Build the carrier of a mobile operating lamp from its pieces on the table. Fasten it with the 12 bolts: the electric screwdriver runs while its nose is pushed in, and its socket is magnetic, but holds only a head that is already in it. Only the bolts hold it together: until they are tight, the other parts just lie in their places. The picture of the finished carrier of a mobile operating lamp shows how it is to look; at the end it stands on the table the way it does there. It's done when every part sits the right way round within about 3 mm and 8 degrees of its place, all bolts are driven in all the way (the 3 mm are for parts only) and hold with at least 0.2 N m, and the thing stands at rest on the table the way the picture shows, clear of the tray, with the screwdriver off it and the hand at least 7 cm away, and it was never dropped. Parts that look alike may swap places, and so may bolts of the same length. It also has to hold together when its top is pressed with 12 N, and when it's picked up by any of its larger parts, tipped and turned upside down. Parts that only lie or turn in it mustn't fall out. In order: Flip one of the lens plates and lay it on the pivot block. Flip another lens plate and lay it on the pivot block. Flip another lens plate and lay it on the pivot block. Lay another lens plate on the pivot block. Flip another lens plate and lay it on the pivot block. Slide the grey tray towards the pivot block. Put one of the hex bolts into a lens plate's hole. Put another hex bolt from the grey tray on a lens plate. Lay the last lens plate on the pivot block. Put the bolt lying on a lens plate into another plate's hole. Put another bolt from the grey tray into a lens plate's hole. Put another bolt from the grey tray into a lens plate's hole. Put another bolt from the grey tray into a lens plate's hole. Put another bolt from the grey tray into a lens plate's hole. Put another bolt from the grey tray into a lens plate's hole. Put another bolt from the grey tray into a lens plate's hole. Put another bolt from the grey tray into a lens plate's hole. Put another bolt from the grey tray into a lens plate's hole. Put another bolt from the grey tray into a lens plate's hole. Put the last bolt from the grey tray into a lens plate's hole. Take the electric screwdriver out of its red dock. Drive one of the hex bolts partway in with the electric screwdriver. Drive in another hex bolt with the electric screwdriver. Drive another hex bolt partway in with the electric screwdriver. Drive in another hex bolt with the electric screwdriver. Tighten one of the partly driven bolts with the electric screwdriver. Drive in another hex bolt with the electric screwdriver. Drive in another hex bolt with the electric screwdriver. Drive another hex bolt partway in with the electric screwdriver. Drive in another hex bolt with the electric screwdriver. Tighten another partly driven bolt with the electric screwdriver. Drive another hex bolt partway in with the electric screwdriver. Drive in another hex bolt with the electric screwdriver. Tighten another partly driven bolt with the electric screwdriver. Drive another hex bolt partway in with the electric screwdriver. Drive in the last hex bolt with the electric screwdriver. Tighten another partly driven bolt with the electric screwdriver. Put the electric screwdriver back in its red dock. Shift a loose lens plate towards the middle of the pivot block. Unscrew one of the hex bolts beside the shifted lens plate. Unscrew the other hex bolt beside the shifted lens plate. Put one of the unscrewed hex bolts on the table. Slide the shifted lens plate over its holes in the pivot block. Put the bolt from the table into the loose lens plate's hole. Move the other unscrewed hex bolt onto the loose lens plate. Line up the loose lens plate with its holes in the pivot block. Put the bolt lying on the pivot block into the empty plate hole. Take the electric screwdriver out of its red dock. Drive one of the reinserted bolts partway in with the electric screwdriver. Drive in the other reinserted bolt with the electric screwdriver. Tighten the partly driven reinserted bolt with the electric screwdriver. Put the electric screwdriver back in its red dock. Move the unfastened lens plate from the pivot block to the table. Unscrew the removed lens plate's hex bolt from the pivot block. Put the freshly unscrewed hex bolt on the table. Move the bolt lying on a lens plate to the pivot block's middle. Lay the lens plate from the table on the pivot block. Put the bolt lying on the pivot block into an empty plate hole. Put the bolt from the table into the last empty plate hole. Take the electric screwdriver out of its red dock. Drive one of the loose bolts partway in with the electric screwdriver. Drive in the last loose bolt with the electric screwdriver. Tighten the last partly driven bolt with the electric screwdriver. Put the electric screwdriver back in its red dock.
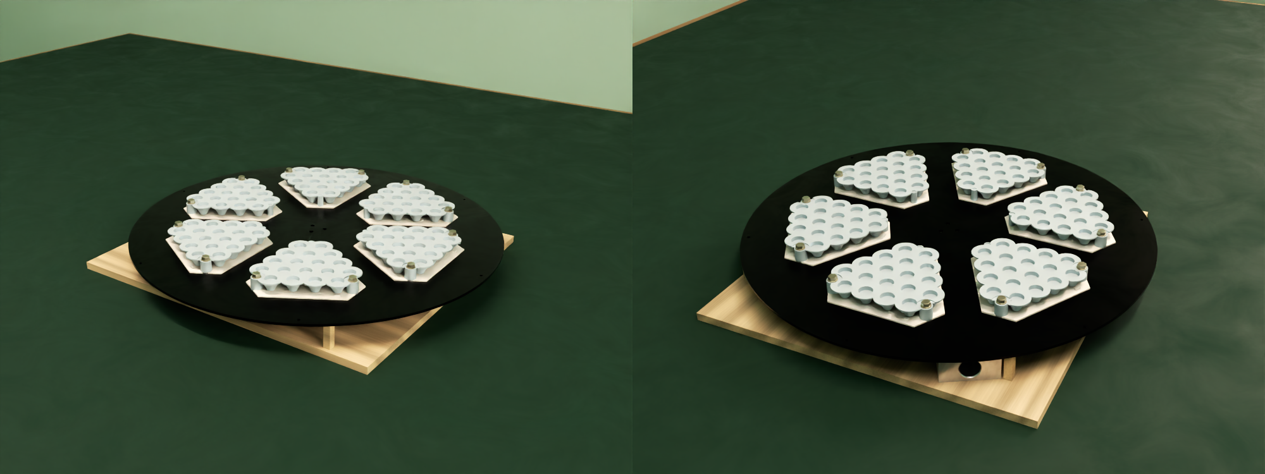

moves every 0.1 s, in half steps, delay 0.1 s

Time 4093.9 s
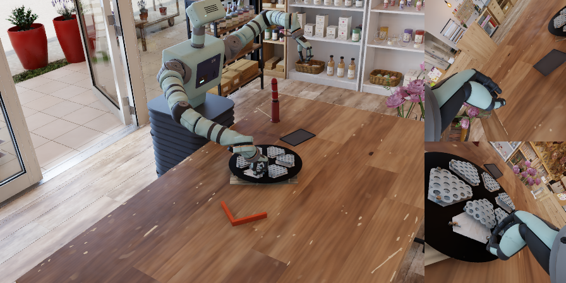C529 R530744614499600500582501557000t515532590i516545592m505538554e458683640 L606680766500600502433499574010t513473605i518449605m503450605e567647855

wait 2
Rt500502499i500497499
Rt500501500i500499500
Rt500499500i500501500
Rt500498500i500502500
Rt500497500i500503500
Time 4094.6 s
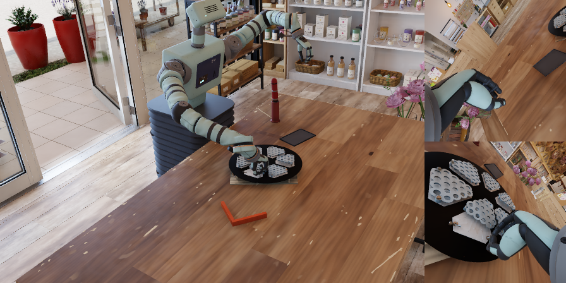C529 R530744614498600499582502557000t515532590i516546592m505538554e458683640 L606680766500600502433499574010t513473605i518449605m503450605e567647855

Rt500496500i499503500
Rt500494500i499508500m500499503
Rt500496500i499508500m500500505
Ri499505500m500500505
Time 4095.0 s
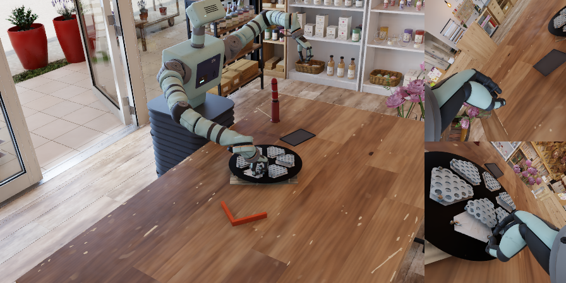C529 R530745614498600499582502557005t515527590i515552591m505537555e457683640 L606680766500600502433499574010t513473605i518449605m503450605e567647855

Ri500501500m500500505
Ri500499500m500499504
hold
hold
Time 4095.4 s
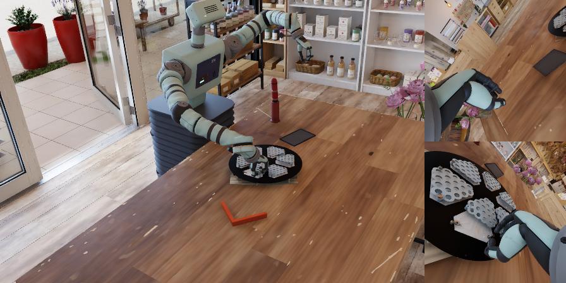C529 R530745614498600499582502557008t515525590i515554591m505536562e457683640 L606680766500600502433499574010t513473605i518449605m503450605e567647855

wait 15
R499496501500514500500
R499496501500532500500
R499496501500552500500
R499496501500570500500
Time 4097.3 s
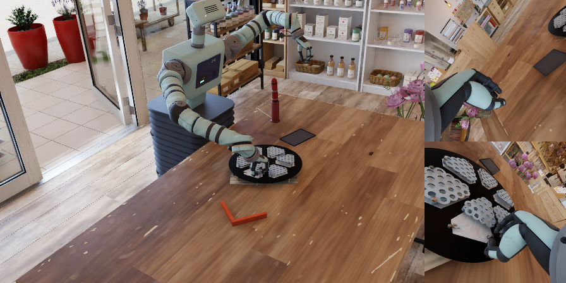C529 R530744614497600499591503542007t515525590i515554591m505536562e452680638 L606680766500600502433499574010t513473605i518449605m503450605e567647855

R497496503499580499500e465454493
R499496501499580499500
R497496503500578500500
R499498504501578499500
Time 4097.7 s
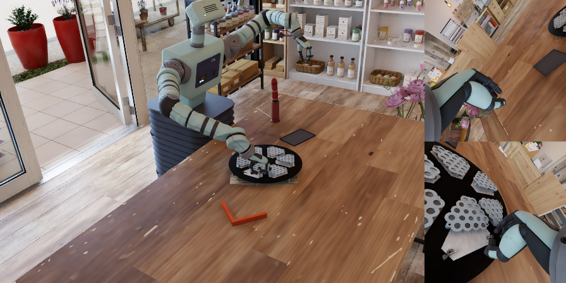C529 R530745615497600500599503483007t515525590i515554591m505536562e447669637 L605680766500600502433499574010t513473605i518449605m503450605e567647855

R499496501500578497500
R499496501499580499500
R499494501497582500500
R497494500499582501500e540502503
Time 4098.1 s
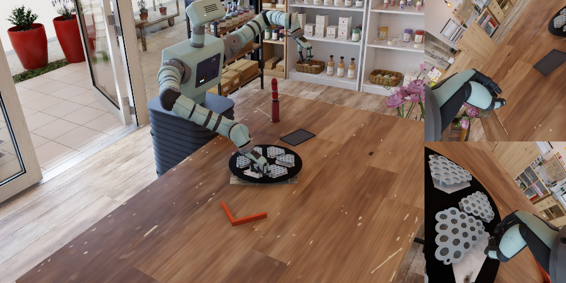C529 R531745616499600503572503431007t515525590i515554591m505536562e450666637 L606680766500600502433499574010t513473605i518449605m503450605e567647855

R499496501500582500500
R499496501499582501500
R499494501499570501500
R499496504499552501500
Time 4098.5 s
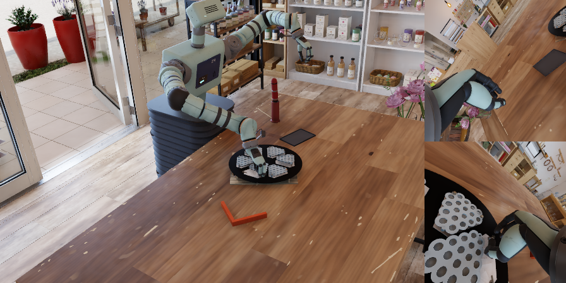C529 R532744615501600503519503402007t515525590i515554591m505536562e459667639 L606680766500600502433499574010t513473605i518449605m503450605e567647855

R497496503499532501500
hold
hold
R499498501
